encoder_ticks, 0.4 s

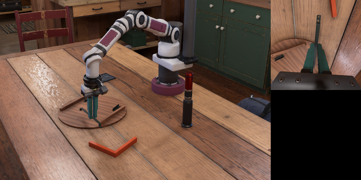R joints -23 59 57 -28 77 94, 500 189 840, 3 -10 -99, 100 1 2, 9. Camera 964 1347 1509, -45 -79 -41, -86 50 -2
1781,2722,2694,1726,2921,3119,9

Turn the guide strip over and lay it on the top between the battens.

1888,2671,2809,1750,2898,3425,0
